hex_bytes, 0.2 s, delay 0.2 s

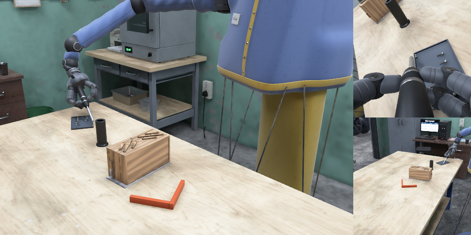R -420 515 1492, 43 55 -72, -85 51 -12, 16, tips 0 -23 158, 15 19 160, -15 12 160. Base. Camera 593, 0 37 93, 100 0 0

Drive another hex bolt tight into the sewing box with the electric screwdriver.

7DF80B800847836820FD68008008008008008008007ED7F1800800800
